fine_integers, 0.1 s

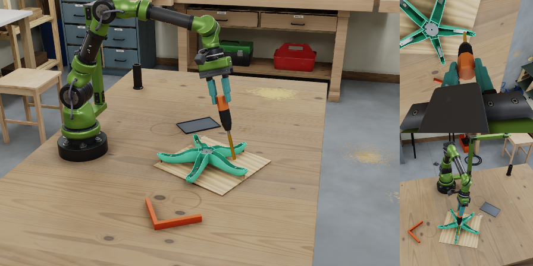R 494 -10 246, 25 -23 -94, 97 1 26, 31. Camera 788 -1380 809, -23 87 -44, 97 25 -1
49413,-1035,24600,20017,19553,322,3130

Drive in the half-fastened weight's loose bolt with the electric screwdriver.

49390,-1001,24692,20010,19535,340,2122
